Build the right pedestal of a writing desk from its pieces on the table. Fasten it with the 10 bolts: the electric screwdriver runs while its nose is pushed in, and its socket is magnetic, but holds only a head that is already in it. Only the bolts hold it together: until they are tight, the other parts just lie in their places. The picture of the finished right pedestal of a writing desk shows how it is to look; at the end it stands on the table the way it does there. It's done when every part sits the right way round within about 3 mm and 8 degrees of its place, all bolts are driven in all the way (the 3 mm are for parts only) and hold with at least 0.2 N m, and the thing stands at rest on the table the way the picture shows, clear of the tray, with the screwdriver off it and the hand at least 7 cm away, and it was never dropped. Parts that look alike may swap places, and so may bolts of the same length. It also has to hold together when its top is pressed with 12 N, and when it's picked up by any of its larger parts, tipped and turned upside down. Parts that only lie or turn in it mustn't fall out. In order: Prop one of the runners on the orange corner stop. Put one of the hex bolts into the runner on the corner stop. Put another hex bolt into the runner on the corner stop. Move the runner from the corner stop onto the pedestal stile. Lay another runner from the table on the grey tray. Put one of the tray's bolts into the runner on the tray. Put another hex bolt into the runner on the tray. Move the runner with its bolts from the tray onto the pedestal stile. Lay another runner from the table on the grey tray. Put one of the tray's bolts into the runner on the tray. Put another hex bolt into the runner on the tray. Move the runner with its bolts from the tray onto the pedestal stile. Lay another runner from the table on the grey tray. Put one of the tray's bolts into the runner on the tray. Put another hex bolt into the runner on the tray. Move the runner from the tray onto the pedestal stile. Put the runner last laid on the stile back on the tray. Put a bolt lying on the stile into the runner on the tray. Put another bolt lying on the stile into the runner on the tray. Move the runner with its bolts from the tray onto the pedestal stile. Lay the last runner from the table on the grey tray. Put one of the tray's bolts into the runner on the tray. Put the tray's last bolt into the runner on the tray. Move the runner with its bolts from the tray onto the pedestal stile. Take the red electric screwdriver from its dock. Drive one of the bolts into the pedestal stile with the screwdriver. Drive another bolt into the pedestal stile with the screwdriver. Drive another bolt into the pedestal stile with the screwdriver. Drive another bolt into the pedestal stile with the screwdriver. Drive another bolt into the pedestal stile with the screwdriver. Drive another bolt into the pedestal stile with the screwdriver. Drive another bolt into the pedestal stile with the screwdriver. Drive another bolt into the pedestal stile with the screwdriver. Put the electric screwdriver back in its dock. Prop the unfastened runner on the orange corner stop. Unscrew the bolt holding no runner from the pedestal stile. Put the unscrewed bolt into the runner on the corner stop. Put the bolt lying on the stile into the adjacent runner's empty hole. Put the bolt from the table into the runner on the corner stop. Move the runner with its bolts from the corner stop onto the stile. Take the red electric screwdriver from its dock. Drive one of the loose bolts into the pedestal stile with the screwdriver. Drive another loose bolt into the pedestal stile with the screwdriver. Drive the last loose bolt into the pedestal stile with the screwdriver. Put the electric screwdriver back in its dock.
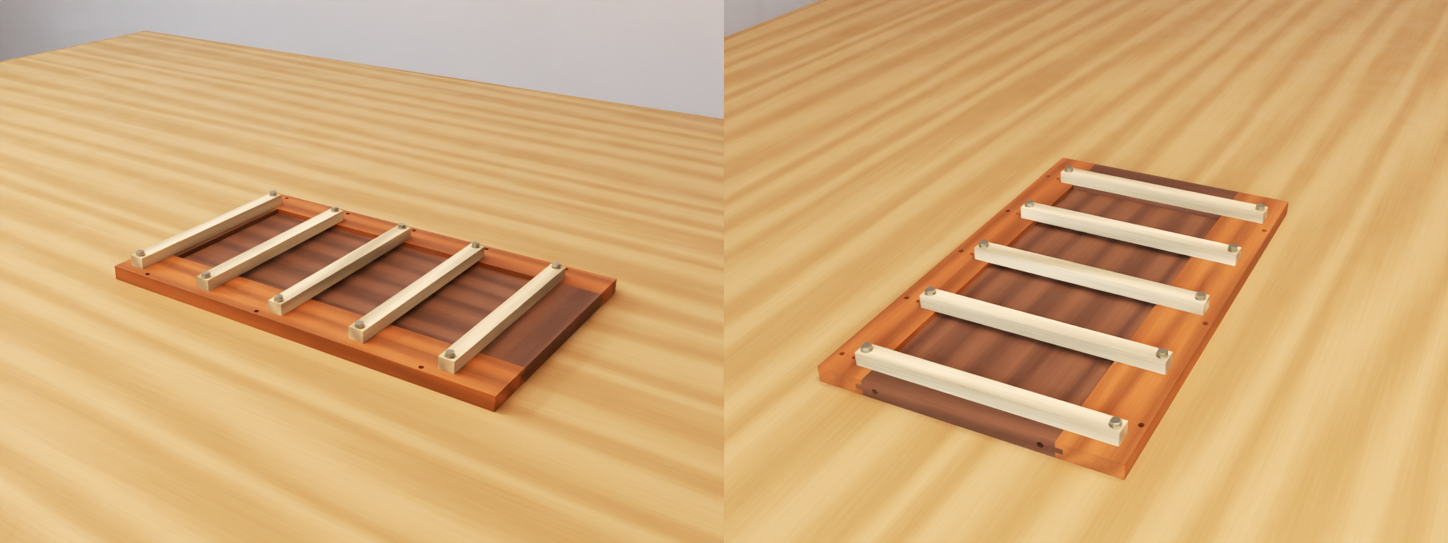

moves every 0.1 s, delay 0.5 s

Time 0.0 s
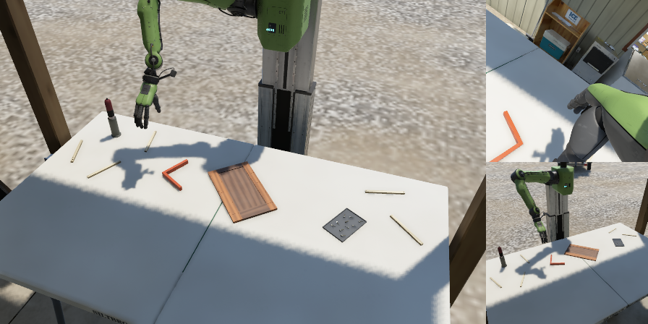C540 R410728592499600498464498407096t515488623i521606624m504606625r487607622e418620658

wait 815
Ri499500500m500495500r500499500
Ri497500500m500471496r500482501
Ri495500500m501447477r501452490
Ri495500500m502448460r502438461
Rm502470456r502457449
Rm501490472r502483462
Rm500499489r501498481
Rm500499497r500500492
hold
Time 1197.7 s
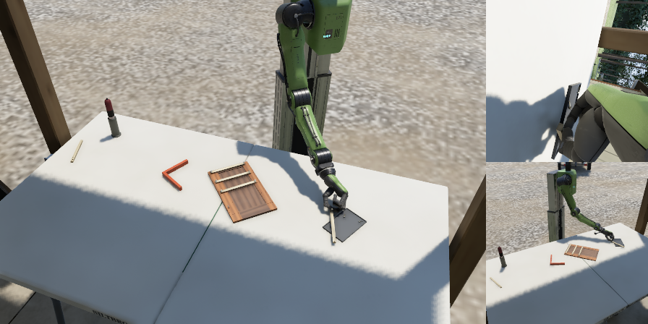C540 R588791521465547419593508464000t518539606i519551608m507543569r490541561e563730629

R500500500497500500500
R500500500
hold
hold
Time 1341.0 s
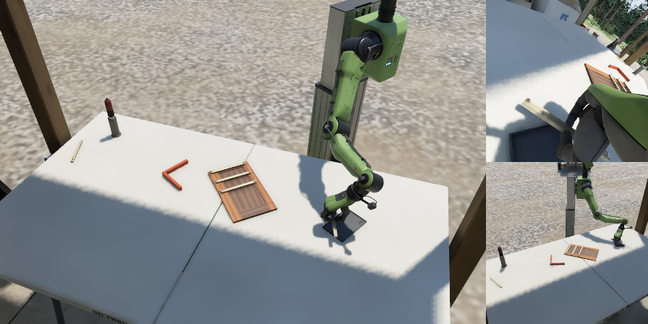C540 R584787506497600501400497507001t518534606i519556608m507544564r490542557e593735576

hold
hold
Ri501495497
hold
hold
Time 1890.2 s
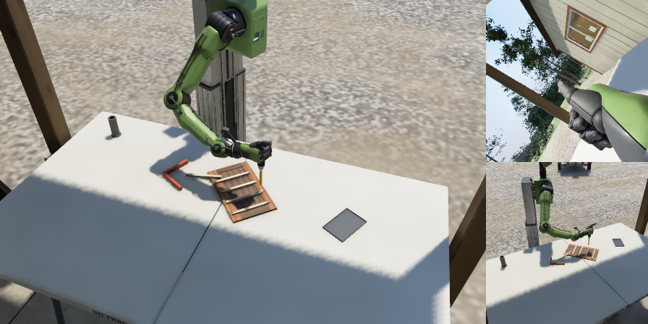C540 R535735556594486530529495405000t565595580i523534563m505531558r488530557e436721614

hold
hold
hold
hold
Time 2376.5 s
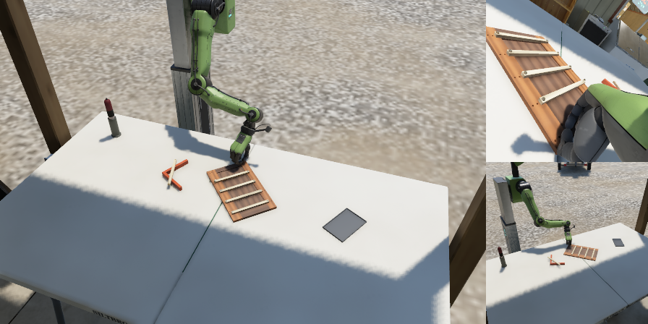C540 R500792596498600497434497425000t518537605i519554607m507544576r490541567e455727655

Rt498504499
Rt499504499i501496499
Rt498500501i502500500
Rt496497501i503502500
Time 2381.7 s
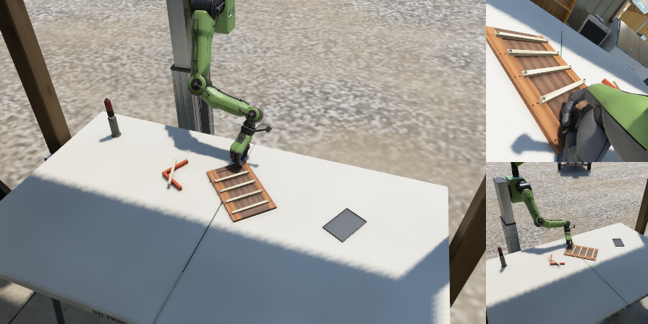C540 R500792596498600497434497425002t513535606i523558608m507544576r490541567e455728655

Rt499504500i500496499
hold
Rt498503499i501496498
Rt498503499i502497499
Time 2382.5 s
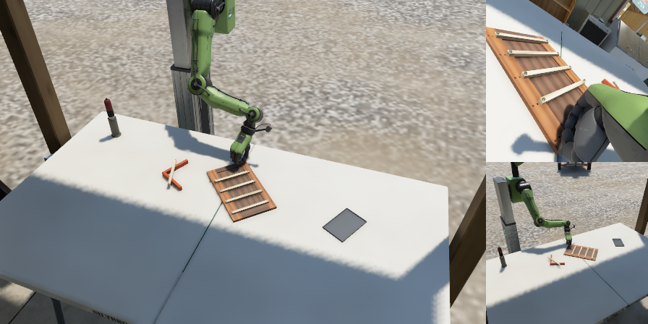C540 R500792596498600497434497425000t517538606i519554607m507544576r490541567e455727655

Rt498500501i502499500
Rt497497500i503502500
Rt496496500i503504500
Rt498497500i502504500
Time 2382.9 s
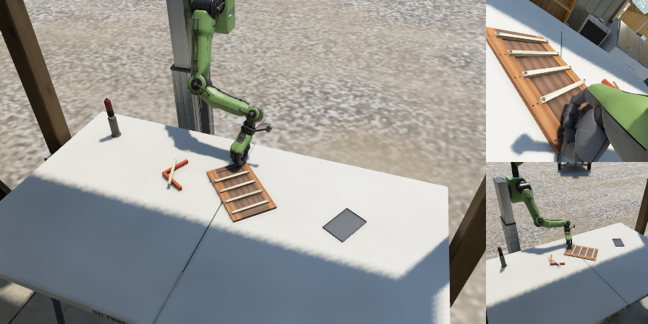C540 R500792596498600497434497425000t514539605i523552607m507544576r490541567e455727655

Rt502497500i498504500
Rt507497500i494504500
Rt508497500i492503500
Rt506499500i494501500
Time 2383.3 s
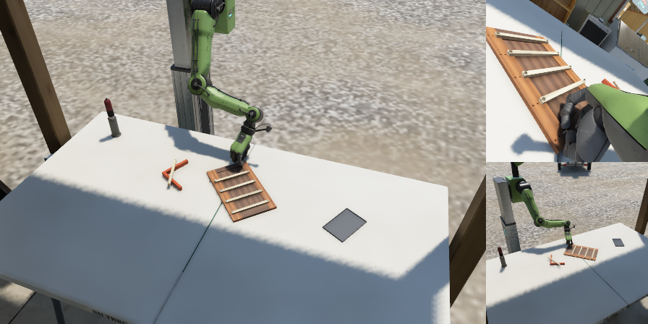C540 R500792596498600497434497425000t510537606i526553607m507544576r490541567e455728655

Rt503502500i498497500
Rt501504499i500494499
Rt501506499i501493499
Rt500504499
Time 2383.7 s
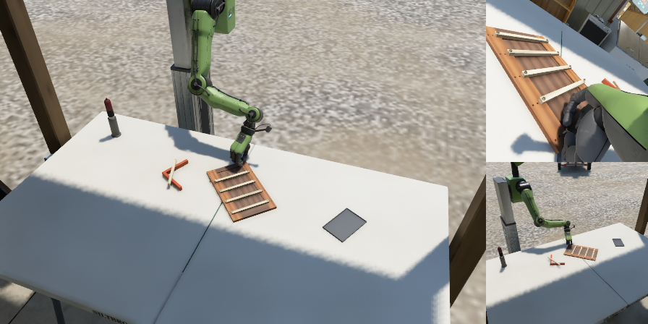C540 R500792596498600497434497425003t515534606i521558608m507544576r490541567e455728655

Rt499503500
Rt498503499
Rt498503499i502496498
Rt497503499
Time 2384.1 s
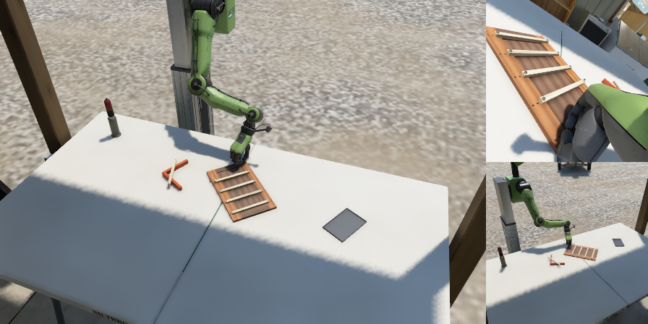C540 R500792596498600497434497425000t518537605i519555607m507544576r490541567e455727655

Ri502496498
Rt498504499i502496499
Rt498504499
Ri501496499
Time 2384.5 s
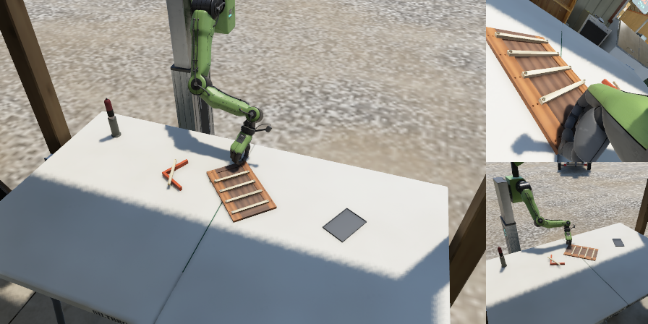C540 R500792596498600497434497425000t517538605i519554608m507544576r490541567e455727655

Rt496499501i502501501
Rt495496501i504504501
hold
Rt500496500i500505500
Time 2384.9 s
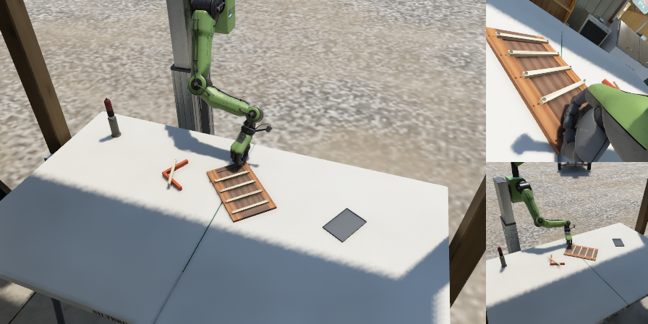C540 R500792596498600497434497425000t514539605i523551607m507544576r490541567e455727655

Rt506497500i496504500
Rt509497500i493504500
Rt508499500i494502500
Ri496499499
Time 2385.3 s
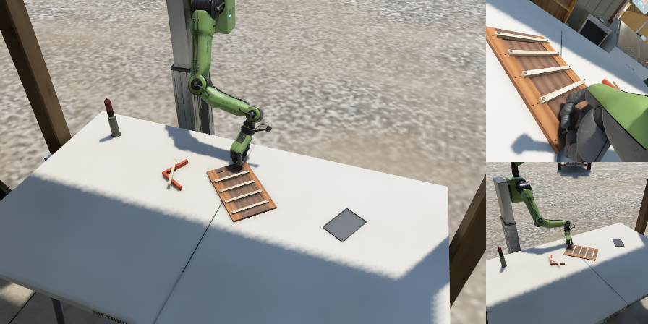C540 R500792596498600498434497425000t509537606i526554608m507544576r490541567e455728655

Rt501503499i499495499
Rt500505499i500493499
Rt499505499i501494499
hold
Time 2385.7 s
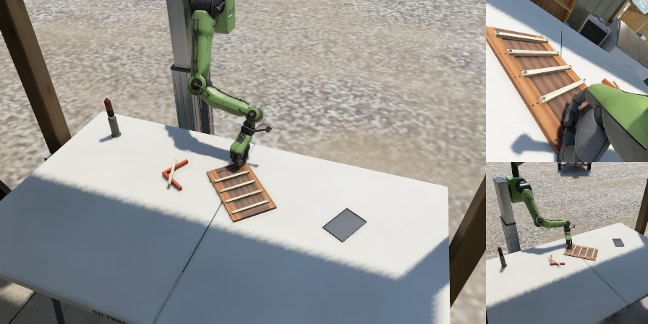C540 R500792596498600497434497425003t517534606i520559608m507544576r490541567e455728655

Rt499503499
Rt498503499i501497499
Rt498503499i502496499
Rt498503500
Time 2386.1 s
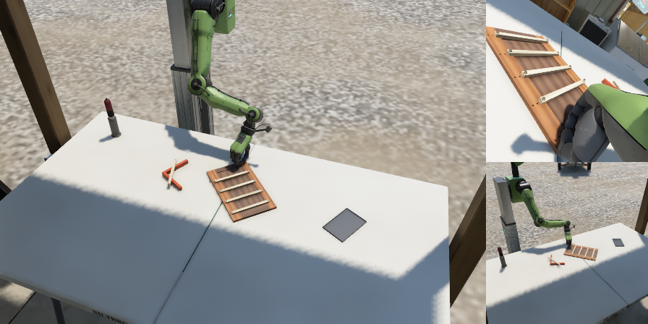C540 R500792596498600497434497425000t518537605i519554608m507544576r490541567e455727655

Rt498503500i502496499
Rt498504500
hold
Rt498500501i502500500
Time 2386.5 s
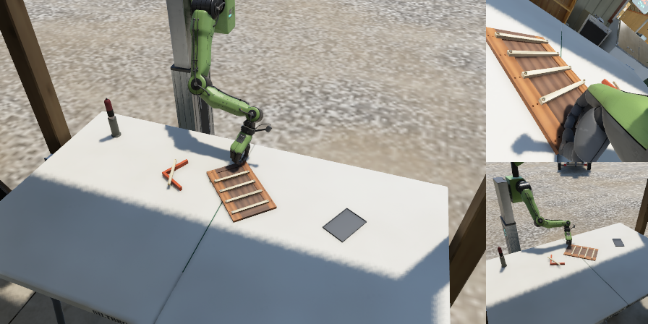C540 R500792596498600497434496425000t516538605i520553608m507544576r490541567e455727655

Rt497497501i504502500
Rt496496500i504503500
Rt499496500i502504500
Rt503497500i497504500
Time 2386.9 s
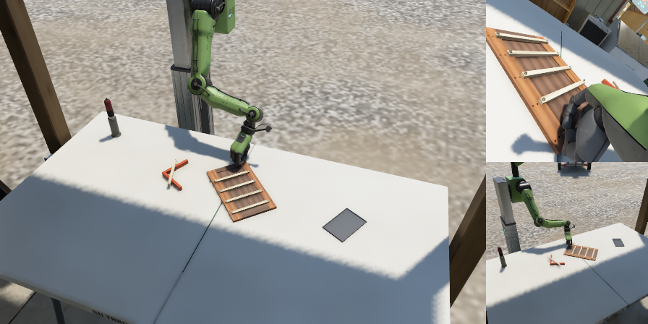C540 R500792596498600497434496425000t513540605i523552608m507544576r490541567e455727655

Rt507497500i493504500
Rt508498500i492503500
Ri495500499
Rt503502499i499496499
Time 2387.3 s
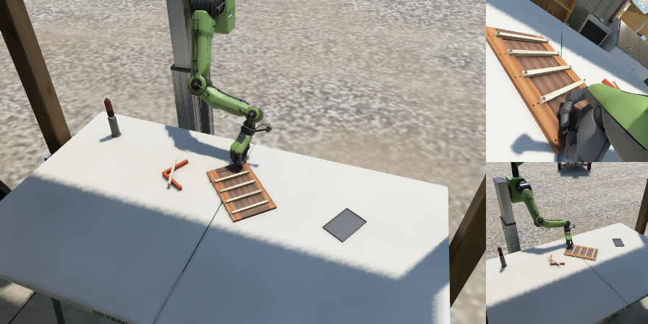C540 R500792596498600497434497425000t509537606i527555608m507544576r490541567e455728655

Rt501504499i501494499
Rt500505499i501494499
hold
Rt499503499
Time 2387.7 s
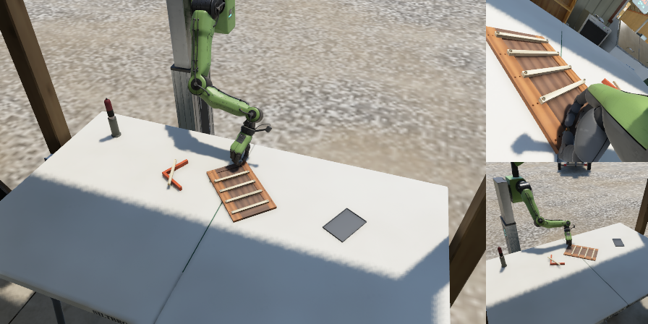C540 R500792596498600497434497425003t518534606i519559608m507544576r490541567e455728655

Rt498503499i501497499
Rt498503499
Rt497503499i502496499
Ri502496499
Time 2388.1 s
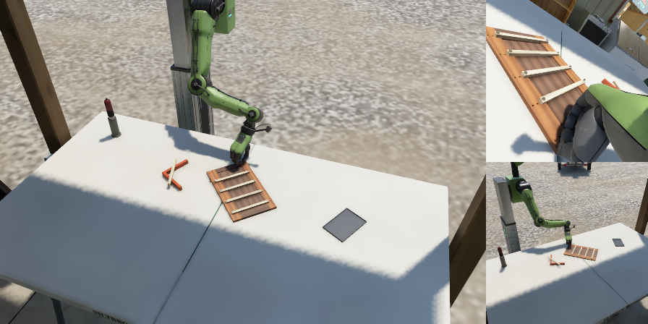C540 R500792596498600497434497425000t518537605i519554607m507544576r490541567e455727655

Rt498504500i502496499
Rt498504500i501496499
hold
Rt496498500i503502500
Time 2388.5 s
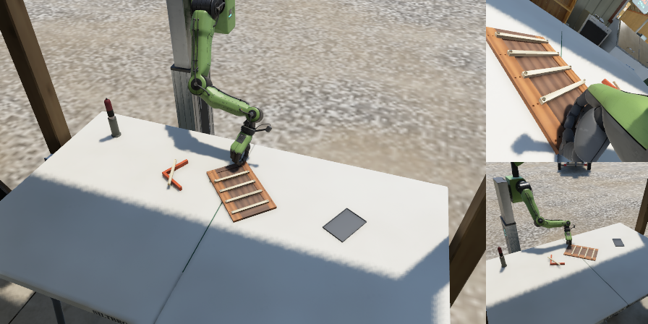C540 R500792596498600497434497425000t516538605i520554608m507544576r490541567e455727655

Rt495496500i504505500
Rt497496500
Rt501496500i499505501
Rt506497500i495504501
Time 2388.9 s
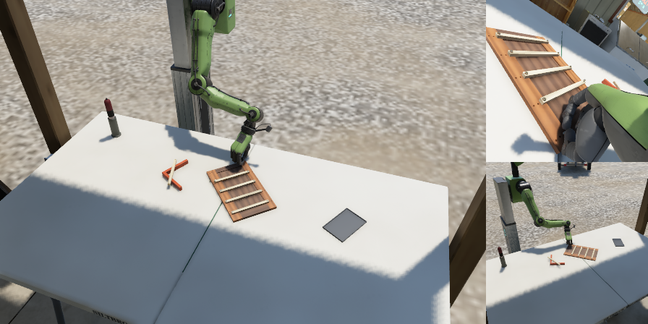C540 R500792596498600497434497425000t513540606i523550607m507544576r490541567e455727655

Rt509497500i493503500
R500499500t507499500i494501500
Rt504501500i497498499
Rt501504499i499495499
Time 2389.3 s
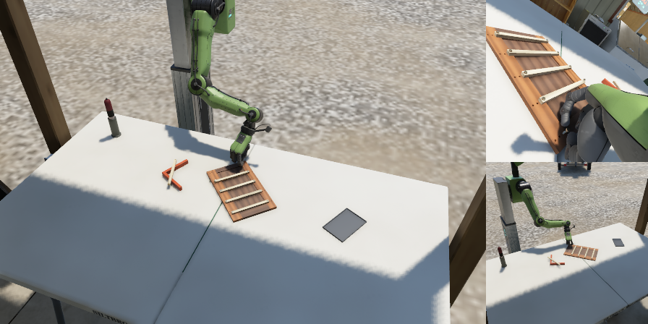C540 R500792596498600497434497425000t510536606i526556607m507544576r490541567e455728655

Rt500505499i501493499
hold
Rt499503500
Rt499503500
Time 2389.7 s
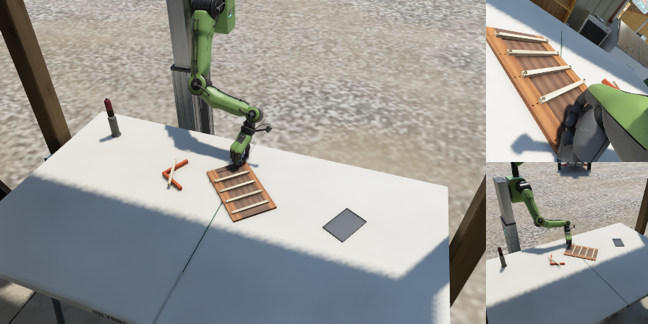C540 R500792596498600497434496425002t518534606i519558608m507544576r490541567e455727655

Rt498503499i501497499
Rt498503499i502497499
Rt497503499
Rt498504500i502496499
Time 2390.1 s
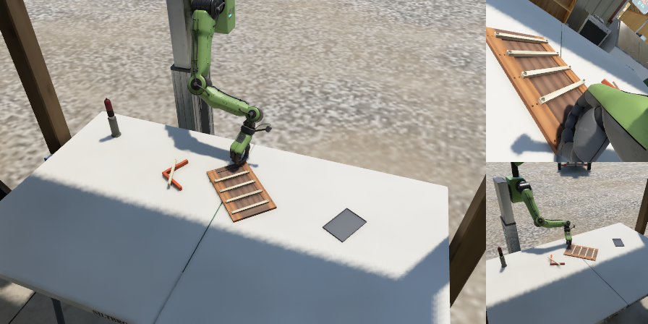C540 R499792596498600497434496425000t518537605i519554607m507544576r490541567e455727655

hold
Rt499504500i501496499
Rt498499501i502500500
Rt496497500i504503500
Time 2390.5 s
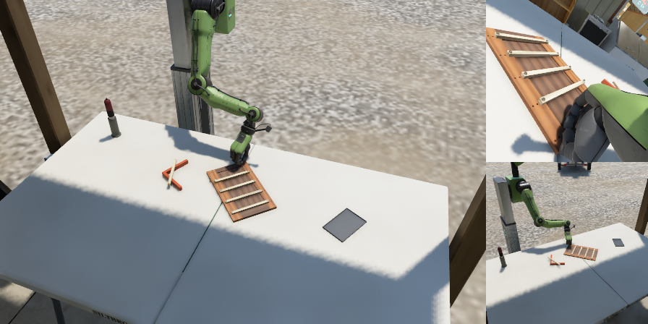C540 R500792596498600497434496425000t515538605i521553608m507544576r490541567e455727655

Rt496496500
Rt500496500i501504500
Rt504497500i496504500
Rt508497500i493504500
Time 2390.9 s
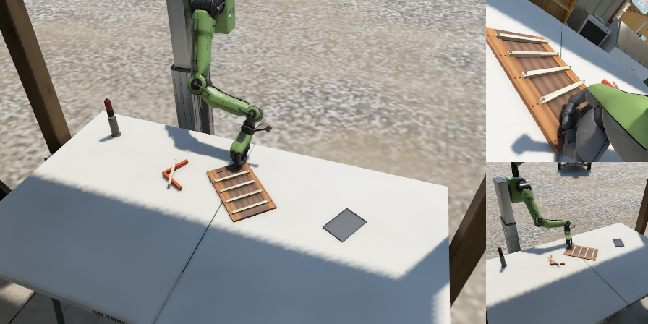C540 R500792596498600497434496425000t512540606i524552608m507544576r490541567e455727655

Rt508498500i493503500
Rt505500500i496499500
Rt502502499i499496499
Rt500505499i500493499
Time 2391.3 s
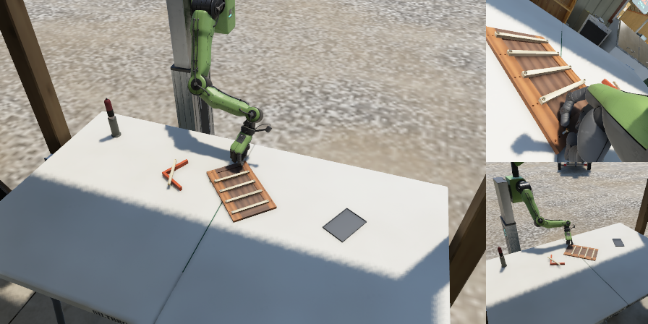C540 R500792596498600497434496425000t511535606i525556608m507544576r490541567e455727655

Rt500505499i501494499
Rt499504500
hold
Rt499503499
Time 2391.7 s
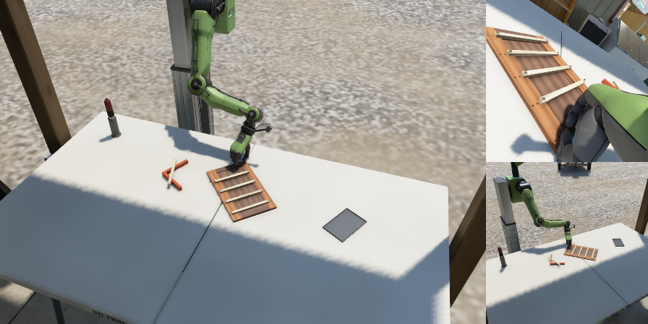C540 R500792596498600497434496425001t518535605i519557608m507544576r490541567e455727655

Rt498503499i501497498
Rt498503499i502496498
Rt497503499
Rt498503499i502496499
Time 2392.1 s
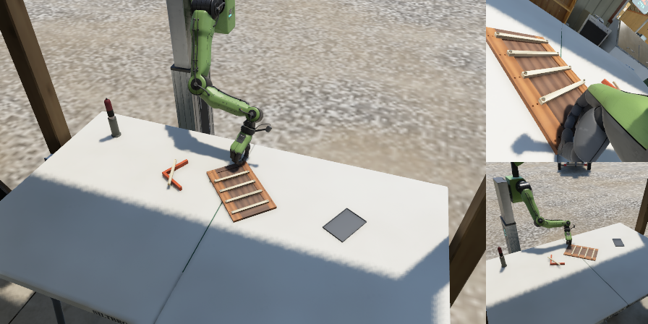C540 R500792596498600497434496425000t517538606i519554608m507544576r490541567e455727655

Rt498503499
Rt498500501i502500501
Rt497498501i503503501
Rt496496501i504504501
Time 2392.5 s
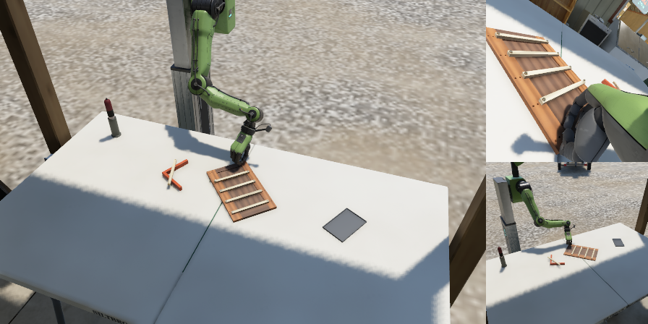C540 R500792596498600497434496425000t515538605i521553607m507544576r490541567e455727655

Rt498497500i502504500
Rt502497500i498504500
Rt506498500i494504500
Rt508498500i493502500
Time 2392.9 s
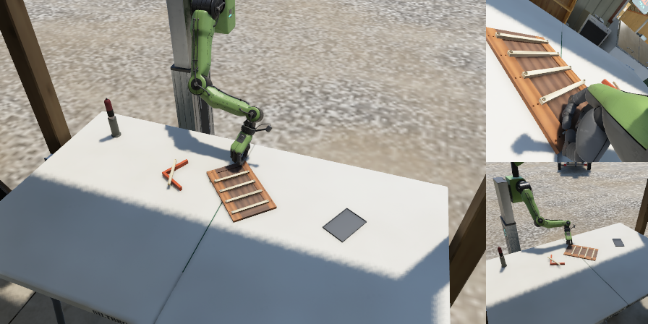C540 R500792596498600497434496425000t513539605i524552607m507544576r490541567e455727655

Ri495500499
Rt503501499i498497499
Rt501504499i500494499
Rt500506499i501493499
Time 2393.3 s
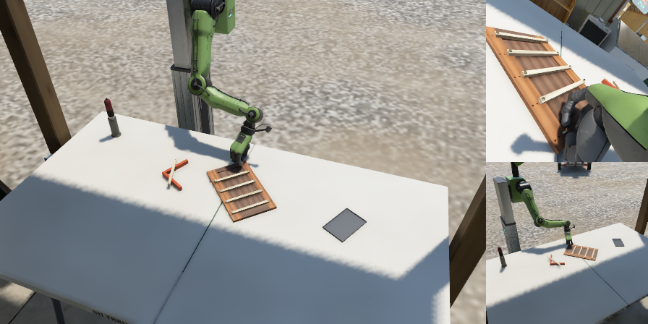C540 R500792596498600497434496425002t513535606i523558608m507544576r490541567e455727655

hold
Rt499503500
hold
Rt499502499
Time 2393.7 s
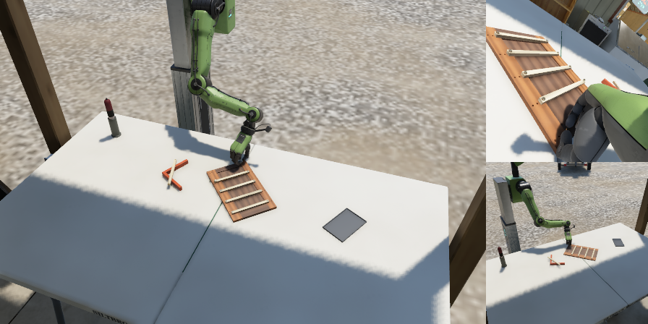C540 R500792596498600497434496425000t519535605i519556607m507544576r490541567e455727655

hold
Rt499502499
hold
Ri501497499
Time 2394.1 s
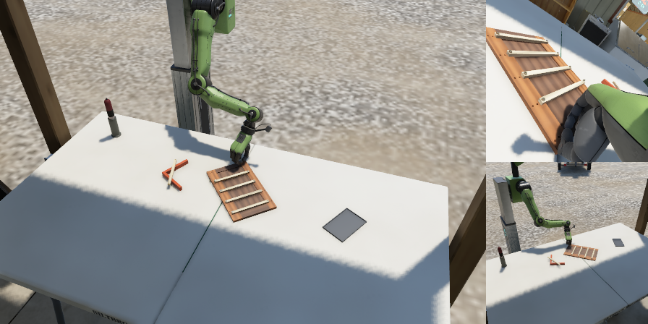C540 R500792596498600497434496425000t518538606i519554608m507544576r490541567e455727655

hold
Rt499497501i501502500
Ri501505500
Rt499496500
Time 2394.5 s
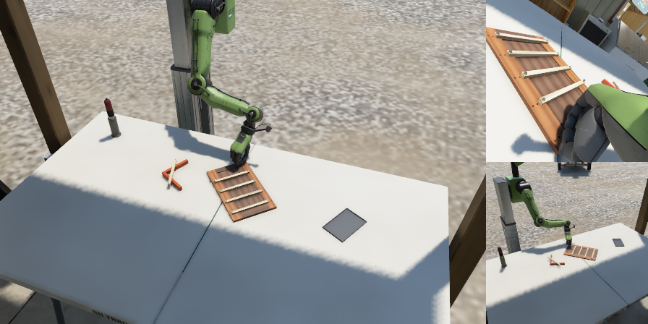C540 R500792596498600497434496425000t517538605i519554608m507544576r490541567e455727655

Rt501498500
Rt502498500i499502500
Rt503499500i498501500
Rt502500500i498500500
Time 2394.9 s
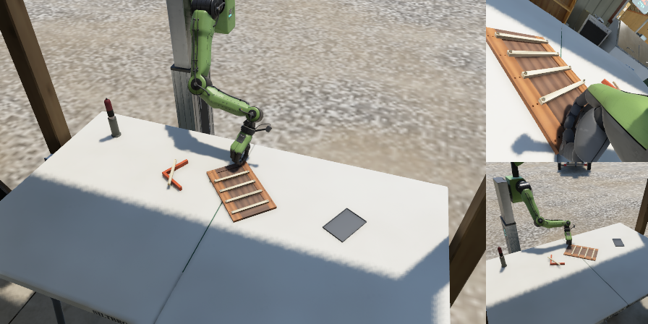C540 R500792596498600497434496425000t516537605i520554607m507544576r490541567e455727655

Rt501501500i499498500
Rt500503499i500495499
Rt500505499i501493499
Rt499505499
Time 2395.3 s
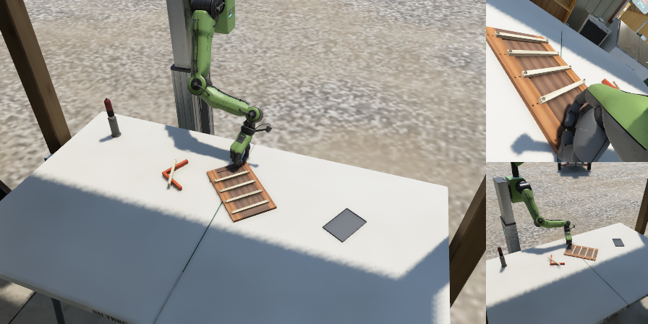C540 R500792596498600497434497425003t518534606i520559608m507544576r490541567e455727655

hold
Ri500497499
hold
hold
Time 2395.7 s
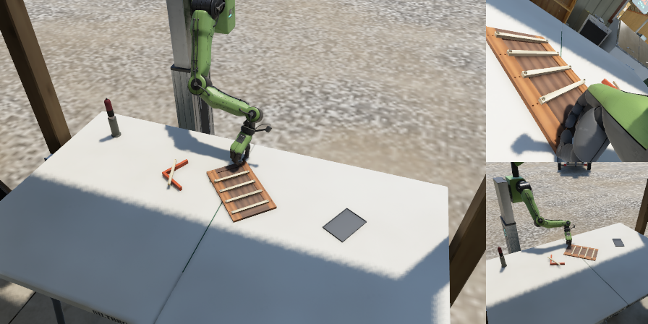C540 R500792596498600497434496425000t518536605i519555607m507544576r490541567e455727655

hold
hold
hold
hold
hold
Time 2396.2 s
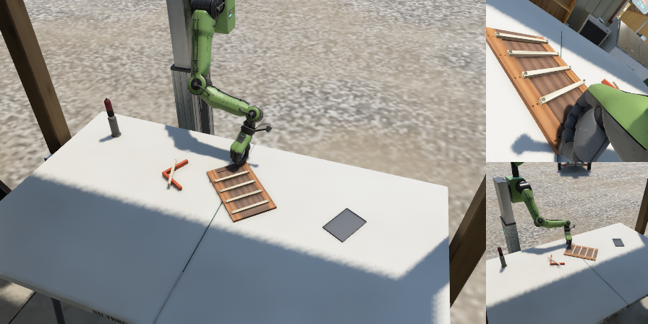C540 R500792596498600497434496425000t517538605i519554607m507544576r490541567e455727655

Rt500499500i500501499
Rt500497500i500504500
Rt500496500i500505500
hold
Rt500498501
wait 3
Ri499502500m500499499r500499499
Rm499499498
